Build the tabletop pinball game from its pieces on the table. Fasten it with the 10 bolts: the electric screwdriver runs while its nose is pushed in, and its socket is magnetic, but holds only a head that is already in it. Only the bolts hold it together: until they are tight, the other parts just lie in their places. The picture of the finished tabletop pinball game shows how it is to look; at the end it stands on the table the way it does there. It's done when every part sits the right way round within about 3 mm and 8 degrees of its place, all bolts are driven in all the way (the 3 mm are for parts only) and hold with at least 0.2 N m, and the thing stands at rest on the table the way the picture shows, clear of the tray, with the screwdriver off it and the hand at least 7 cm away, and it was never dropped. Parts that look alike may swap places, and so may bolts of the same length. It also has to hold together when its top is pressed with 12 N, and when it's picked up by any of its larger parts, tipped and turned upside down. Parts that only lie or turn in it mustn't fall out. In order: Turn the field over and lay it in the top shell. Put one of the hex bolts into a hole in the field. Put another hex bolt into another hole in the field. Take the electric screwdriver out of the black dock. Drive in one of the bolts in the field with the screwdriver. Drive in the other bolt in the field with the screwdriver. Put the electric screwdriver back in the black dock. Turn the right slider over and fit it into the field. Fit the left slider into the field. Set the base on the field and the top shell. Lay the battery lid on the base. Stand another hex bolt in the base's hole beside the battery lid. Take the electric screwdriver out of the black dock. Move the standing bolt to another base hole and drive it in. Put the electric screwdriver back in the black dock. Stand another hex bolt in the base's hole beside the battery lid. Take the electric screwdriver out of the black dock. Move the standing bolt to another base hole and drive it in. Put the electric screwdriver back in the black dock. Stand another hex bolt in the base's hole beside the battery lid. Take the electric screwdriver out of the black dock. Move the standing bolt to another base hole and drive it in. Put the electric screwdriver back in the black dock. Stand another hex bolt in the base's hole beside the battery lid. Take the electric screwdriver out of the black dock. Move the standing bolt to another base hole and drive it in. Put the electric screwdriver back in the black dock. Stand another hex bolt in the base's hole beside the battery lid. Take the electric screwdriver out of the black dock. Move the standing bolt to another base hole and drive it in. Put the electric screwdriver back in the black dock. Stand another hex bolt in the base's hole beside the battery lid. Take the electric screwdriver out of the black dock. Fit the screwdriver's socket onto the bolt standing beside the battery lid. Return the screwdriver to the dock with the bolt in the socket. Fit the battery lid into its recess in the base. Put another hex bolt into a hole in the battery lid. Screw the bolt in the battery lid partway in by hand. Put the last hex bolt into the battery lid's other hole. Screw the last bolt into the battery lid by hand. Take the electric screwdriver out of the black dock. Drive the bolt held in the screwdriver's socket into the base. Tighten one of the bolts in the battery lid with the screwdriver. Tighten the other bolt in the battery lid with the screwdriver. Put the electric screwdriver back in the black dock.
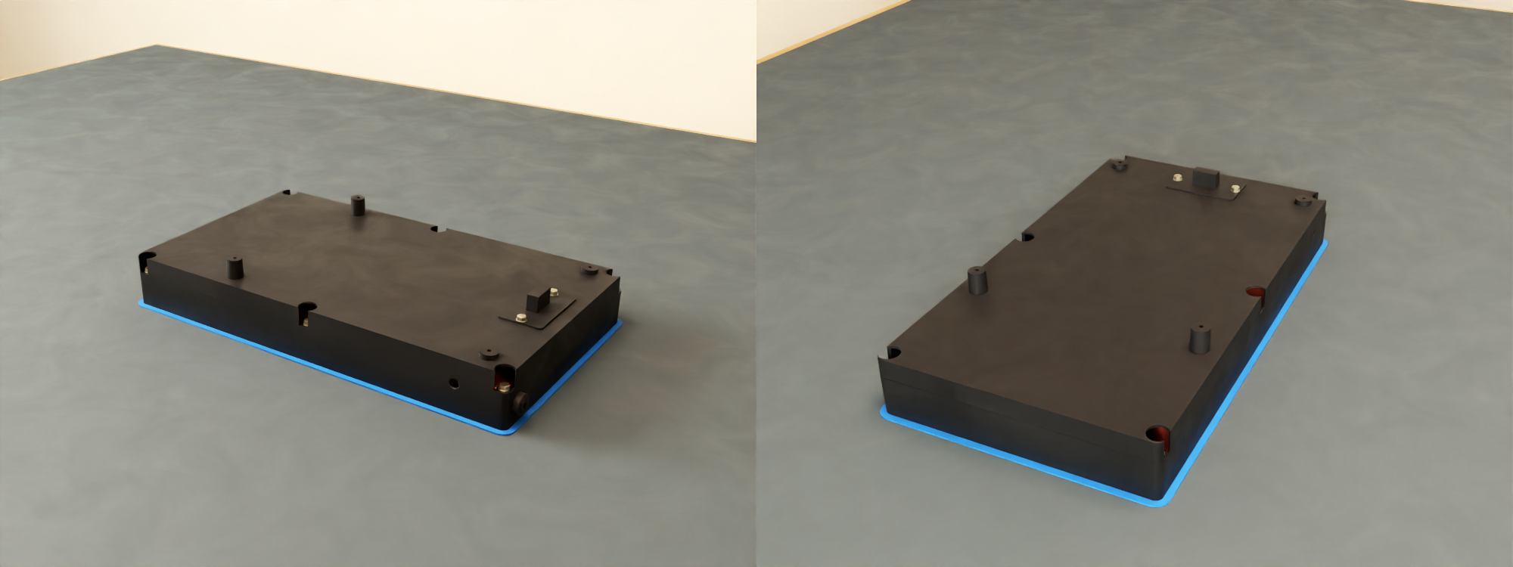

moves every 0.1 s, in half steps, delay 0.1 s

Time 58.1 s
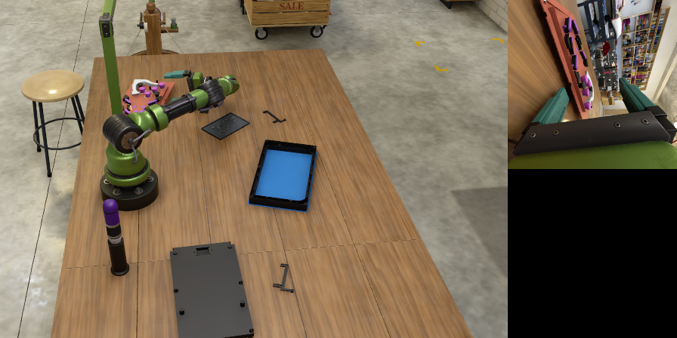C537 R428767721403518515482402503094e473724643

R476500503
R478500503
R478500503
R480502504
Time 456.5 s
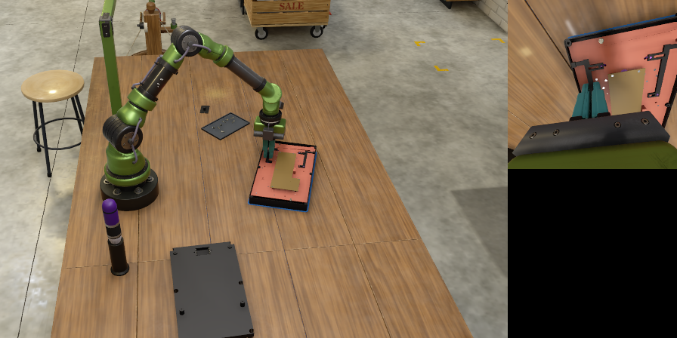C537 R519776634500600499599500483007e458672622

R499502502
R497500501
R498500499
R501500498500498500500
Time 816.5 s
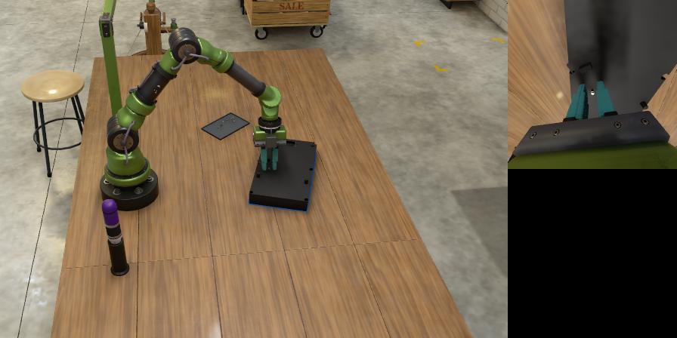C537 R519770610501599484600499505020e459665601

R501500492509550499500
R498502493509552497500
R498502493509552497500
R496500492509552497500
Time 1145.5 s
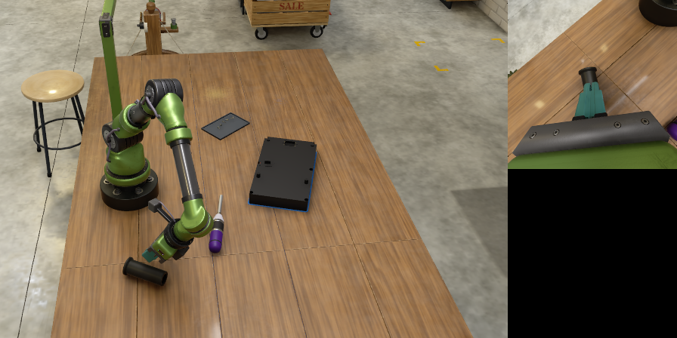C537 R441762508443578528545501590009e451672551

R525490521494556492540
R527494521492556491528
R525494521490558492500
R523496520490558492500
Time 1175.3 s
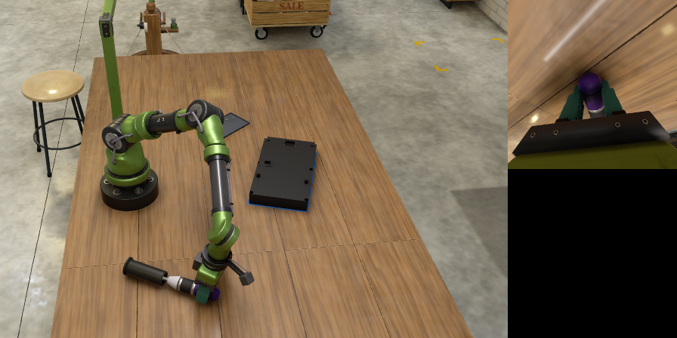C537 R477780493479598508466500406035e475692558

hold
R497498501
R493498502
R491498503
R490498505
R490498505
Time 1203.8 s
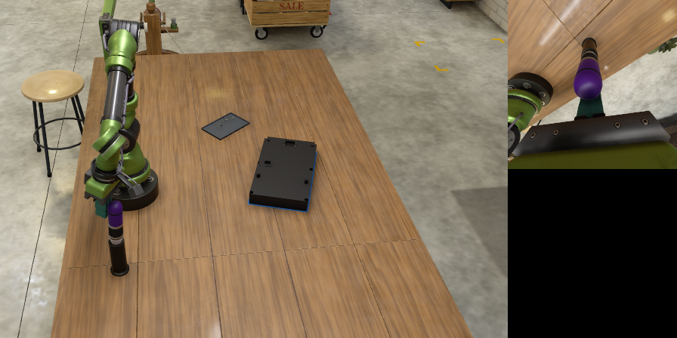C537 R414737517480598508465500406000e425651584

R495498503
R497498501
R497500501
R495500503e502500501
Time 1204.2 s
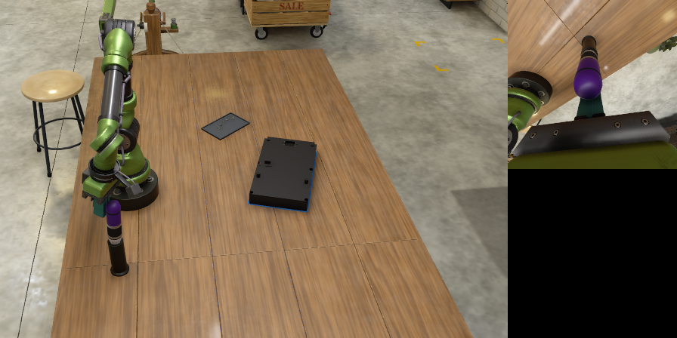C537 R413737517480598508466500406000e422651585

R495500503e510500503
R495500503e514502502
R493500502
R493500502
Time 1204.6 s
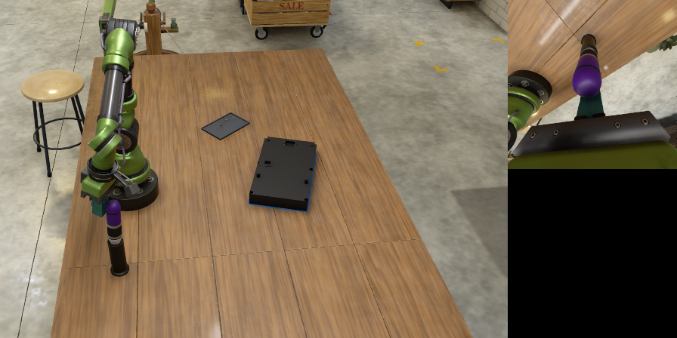C537 R412737517480598508466500406000e424651585

R493500502
R493500502
R493500502
R493498502
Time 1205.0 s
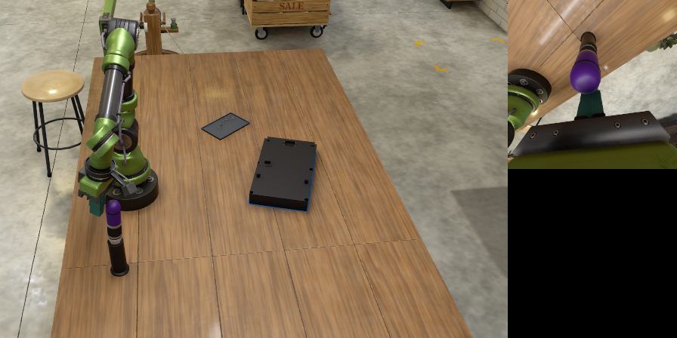C537 R410737518480598508466500406000e424651586

R495498503
R495500503
R492500504
R492500504
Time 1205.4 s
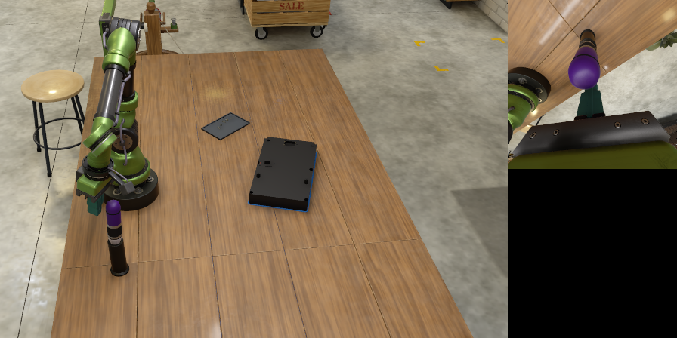C537 R409737518480598508466500406000e425651586

R492500504
R491500503
R493500502
hold
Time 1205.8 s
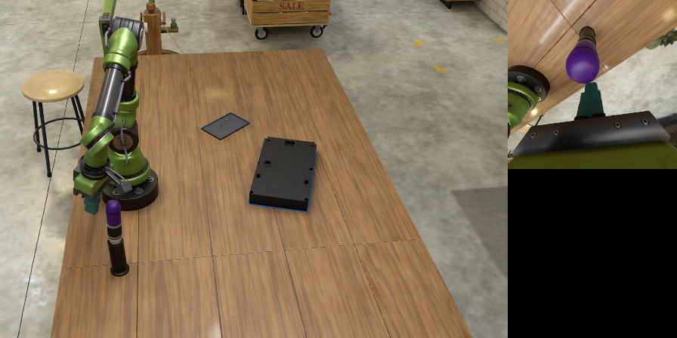C537 R407737519480598508466500406000e426651587

hold
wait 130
R499494502
R501478503
R502460501
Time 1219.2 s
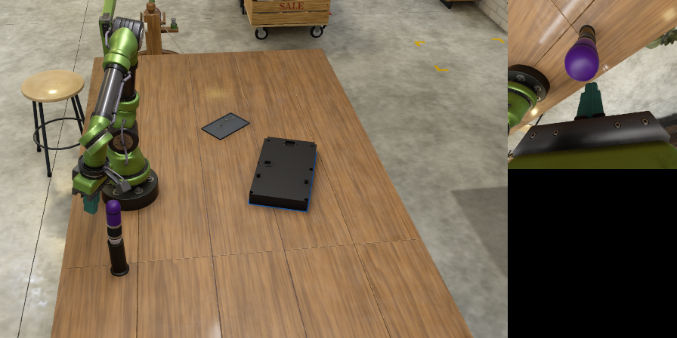C537 R407736519480598508466500406000e427651587

R500442500
R500424500
R500406500
R515410492501496498500e500500506
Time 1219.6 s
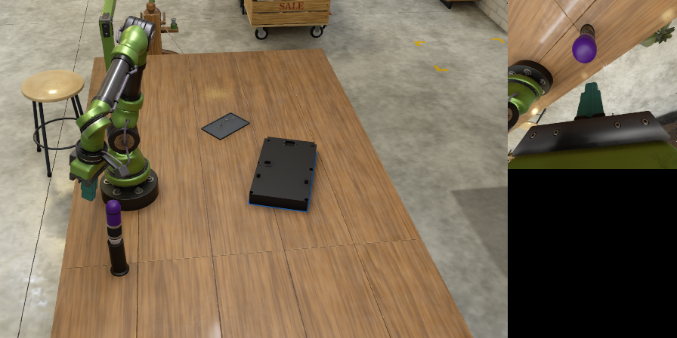C537 R407724519480598507466500406000e434653590

R544434481499486496500
R571466470500478494514
R586500463500474494511e458492480
R591524466499472491500
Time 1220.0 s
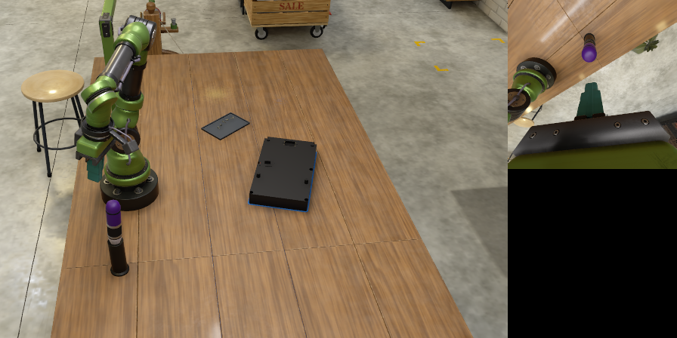C537 R416709516482598505475501403000e432652590

R597532479497468489500
R602534495497468489500e494500492
R603532512499468489500
R601532526499468489500
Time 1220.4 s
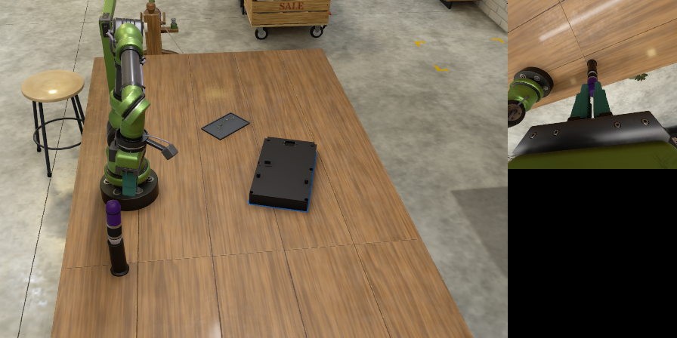C537 R437715511488599501498501400011e427651587

R597532538499468489500
R590532548501468490500
R583530561504468489500
R578528571504468489500e431496473
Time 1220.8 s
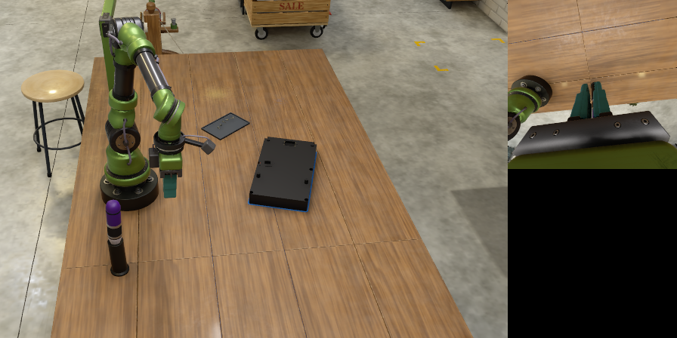C537 R458722520495600499522500402011e425651588

R574530577503468490500
R571528578503468490500
R571530580506468489500
R568530581506470489500
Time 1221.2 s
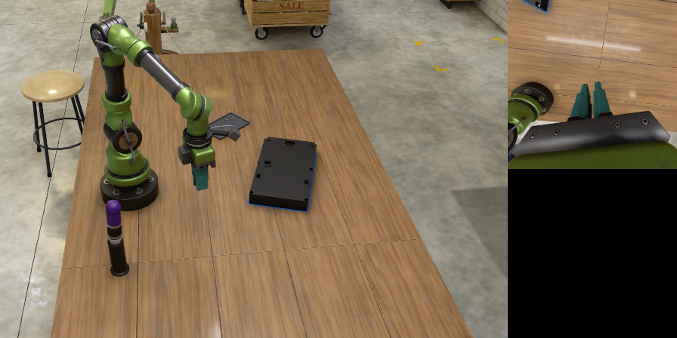C537 R475728536502600502545500411011e416651585

R568528581505470491500
R564526582507468492500
R553524589507466492500
R540520597509466492500
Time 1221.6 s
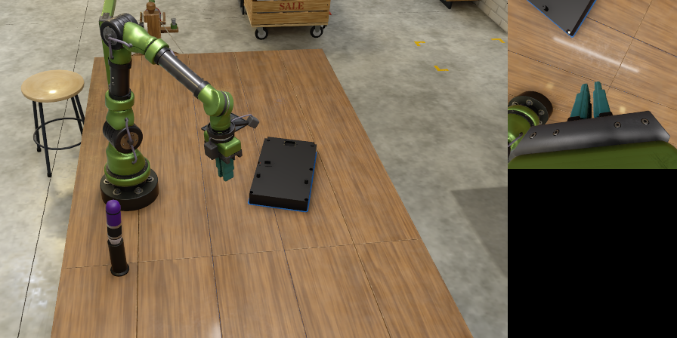C537 R489735554508599507565500424011e423651589

R527514605509466492500
R517510611509468492500
R510504613509468492500
R506500611510468495500
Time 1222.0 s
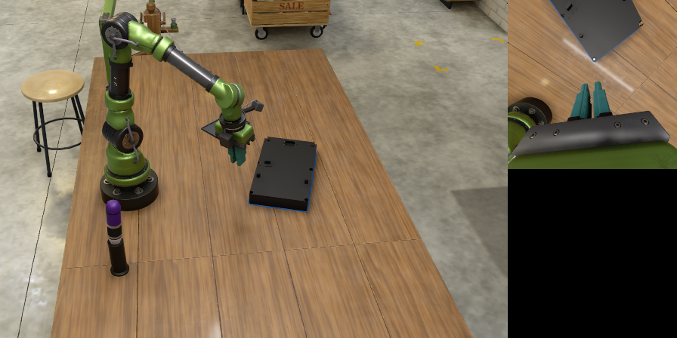C537 R496738577510598516583500443011e422651590

R504502611510466495500
R503504613510466495500
R503508613511468497500
R498512611511468497500
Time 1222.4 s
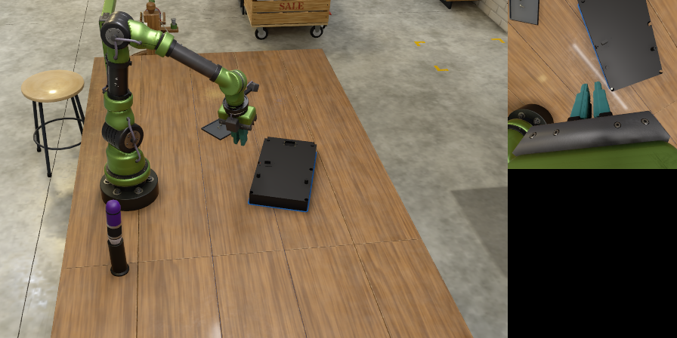C537 R497739602509596525594500466011e421650590

R484516606511468497500
R473520603511468497500
R468524599511468499500
R469530597511470499500
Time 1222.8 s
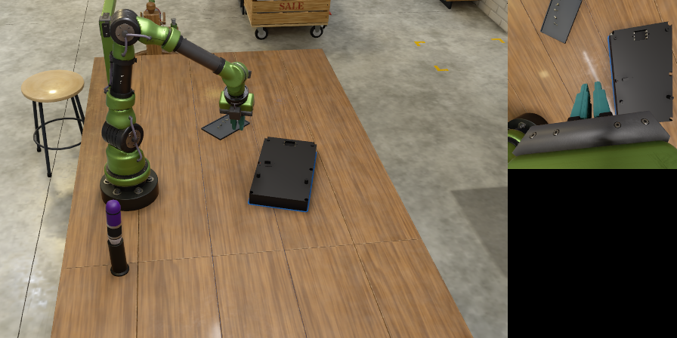C537 R493742626503594534600500490011e424651596

R473536596509472499500
R479542598508474501500
R484548596508478501500e532520569
R483552591508480501500
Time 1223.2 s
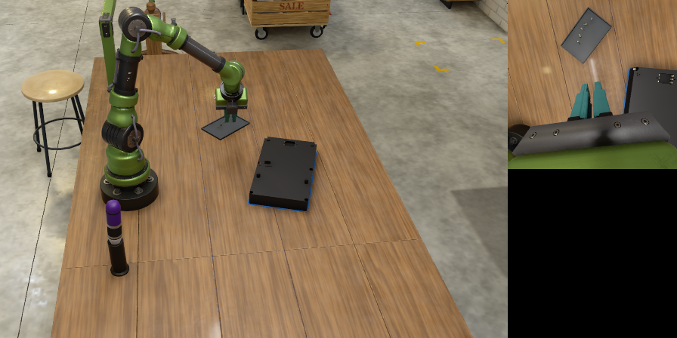C537 R487750648495592540599500512011e429653606

R484554589506480500500
R485552584506482502500
R488550576506484502500
R491548560506488500500
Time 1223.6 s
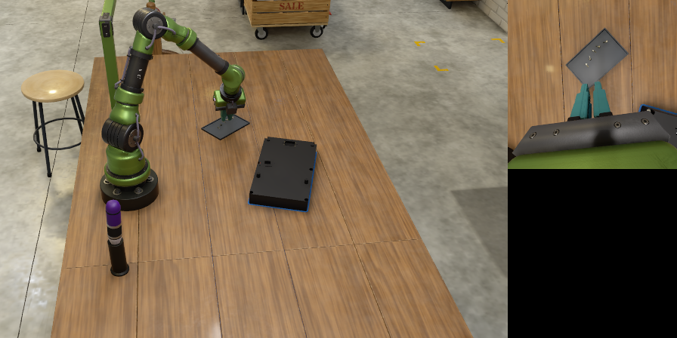C537 R483762668487590542596501527011e436659621

R496544539504492499500
R500536521502496501500
R499528508
R499520502
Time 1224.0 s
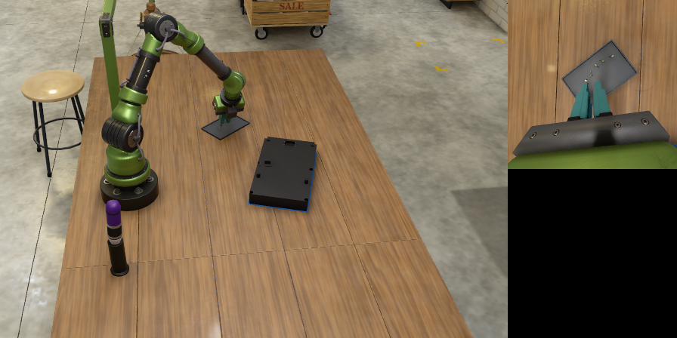C537 R481772677484588544594500534011e441665629

R500510500
hold
R501500498
hold
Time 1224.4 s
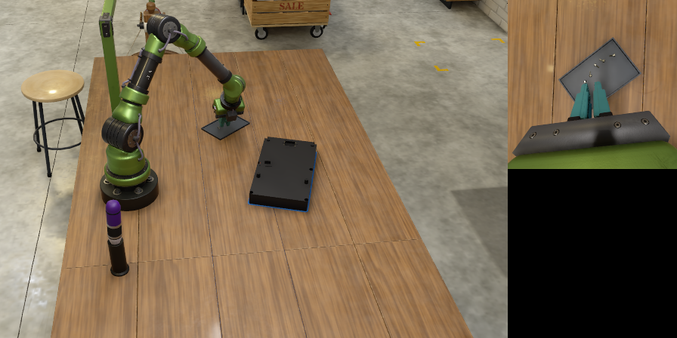C537 R481774677484588544594500534011e442666630

hold
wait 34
R499500502500498500503
R496502511
R491506522500498500500
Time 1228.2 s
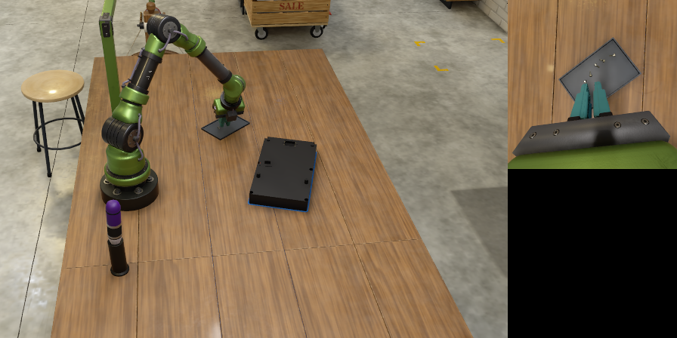C537 R481774678483588544594500535011e442666630

R486510529500498500500
R487510534500496500500
R488512532
R488514525500498500500
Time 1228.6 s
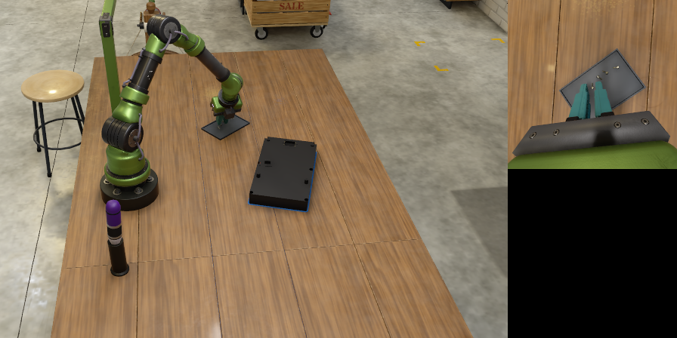C537 R479776684482588543593500537014e442668633

R493514517
R498514506
R500512500
R501506498
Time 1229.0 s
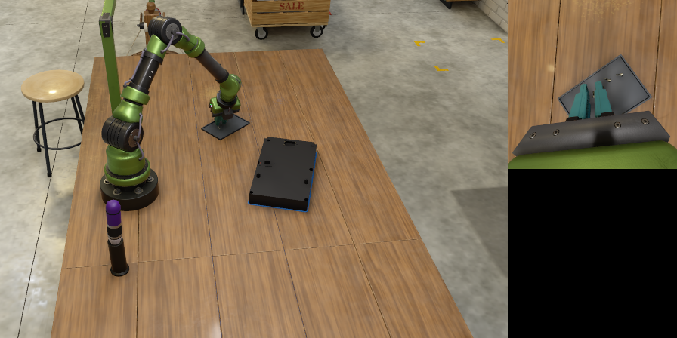C537 R477779687482588543593500538014e442670635

hold
hold
hold
R500500500
hold
hold
hold
hold
hold
hold
R500502500
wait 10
R500502500500498500486
hold
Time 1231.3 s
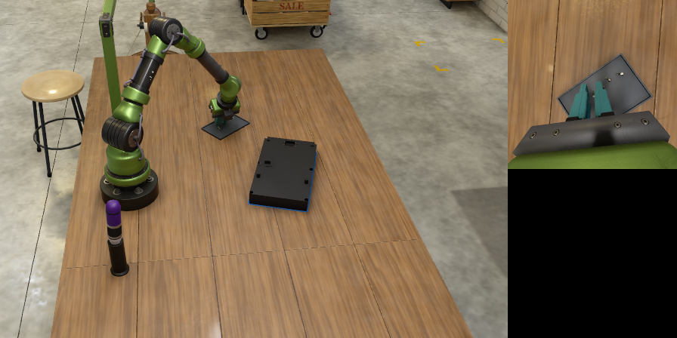C537 R477780687482588543593500537014e443671636

hold
hold
hold
hold
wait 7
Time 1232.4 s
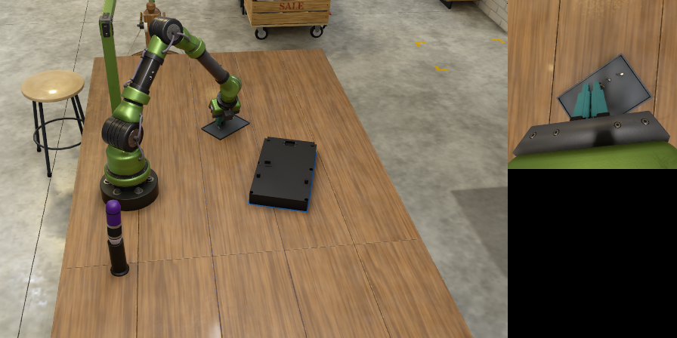C537 R477780687482588543592500538006e443671636

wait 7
R500494500
R502482501500502500500
R508464494500506500500
R517450480500512500500
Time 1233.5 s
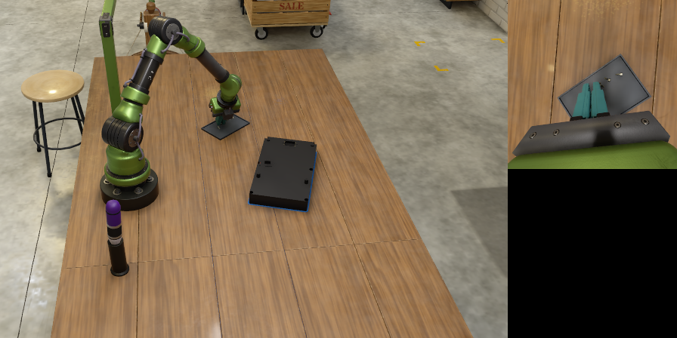C537 R478778687482588543593500538006e442670635

R532444466500520500500e486466458
R547442452500528500500
R560450439500536500500
R566462431500540500500
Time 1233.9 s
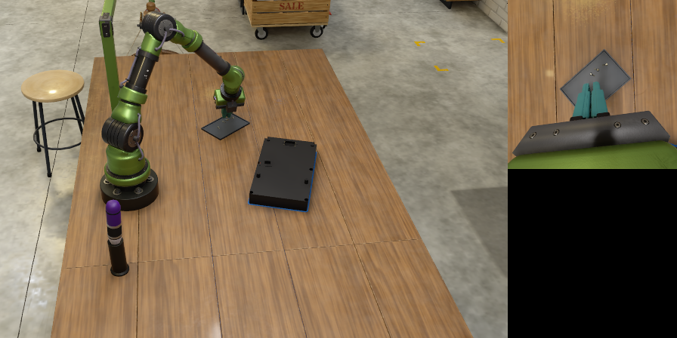C537 R484766680489588546597500524006e439663627

R570476428500544500500
R572488427500546500500
R571496424500546500500
R571500422498546499500
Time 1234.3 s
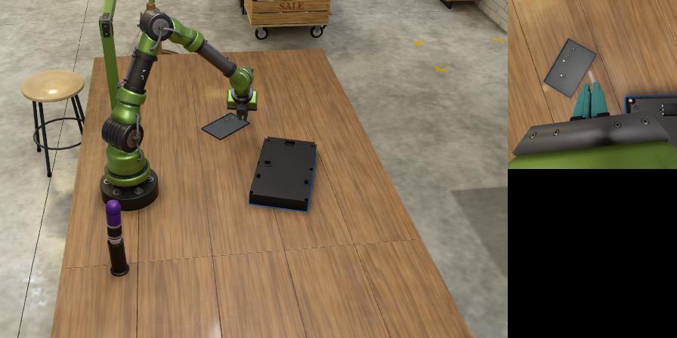C537 R500760665504588547600500491006e439660620

R571504424498544499500
R568506425500542500500
R563506430500540500500
R555508440500536500500
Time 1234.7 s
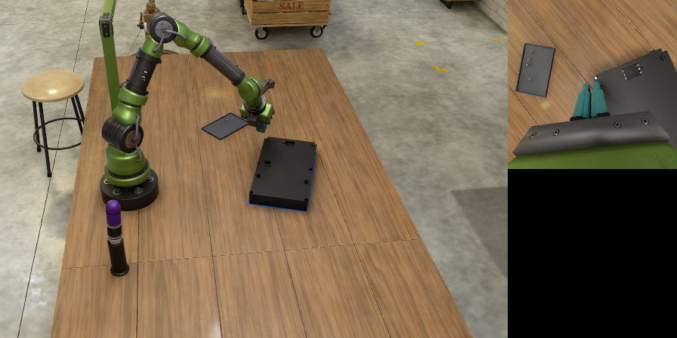C537 R515761648519588543591501458006e443661619

R543512453499528497500
R528518467499520497500
R515522480500512500500
R506524494
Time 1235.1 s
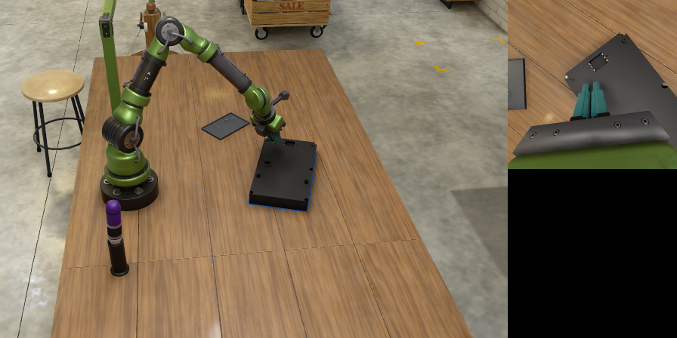C537 R525764637529588537580500439006e448664620

R502516501
hold
hold
hold
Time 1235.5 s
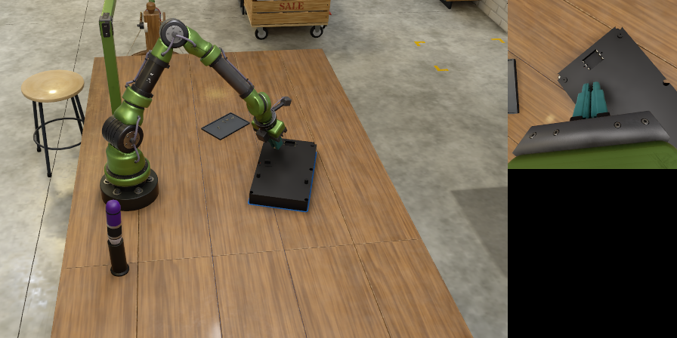C537 R526767636529588537578500438006e450665620

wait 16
R500504500
R500508500
R500512500
R500516500
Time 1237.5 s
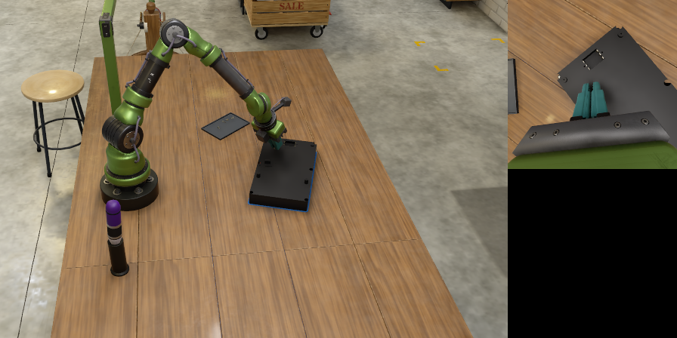C537 R526768636529588537578500438006e451666620

R500514500
R500510500
hold
hold
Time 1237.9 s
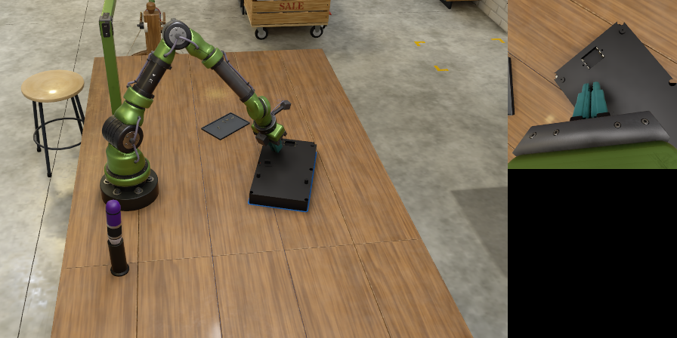C537 R526771636529588537578500438006e452667621

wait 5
R499500502500500500514
R499500502500500500504
hold
hold
hold
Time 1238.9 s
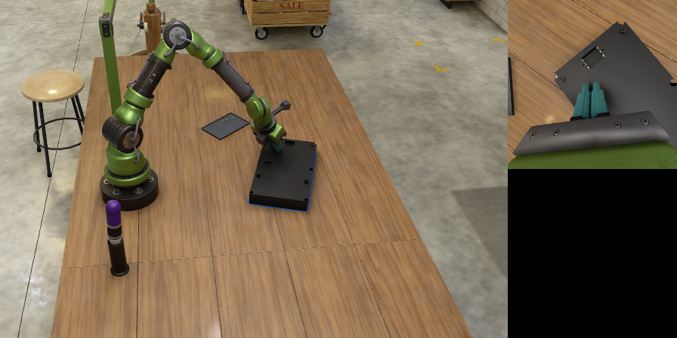C537 R526771637529588537578500438006e452667621

hold
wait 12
R499494497501500498500
R497480497503500497500
R492474491511500491500
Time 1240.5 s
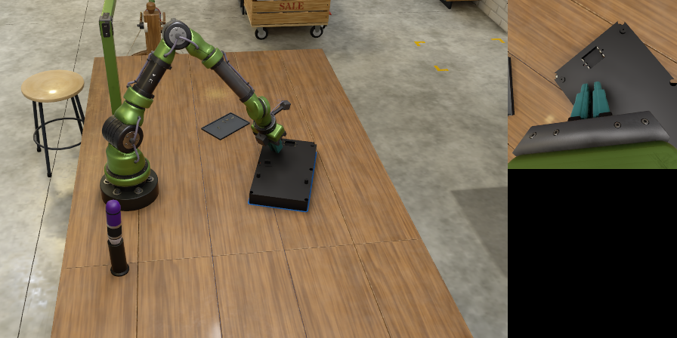C537 R525770636529588537579500438010e452666621

R485476482522500484500e488476458
R479478474531500476500
R474476470537498470500
R475476467538498468500
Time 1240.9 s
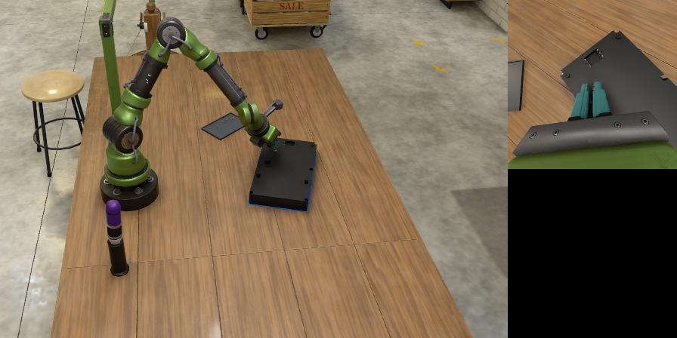C537 R522765633539577550578501438010e449662612

R477478467535500469500
R481490473529500476500
R487510483521500481500
R490520491512500489500
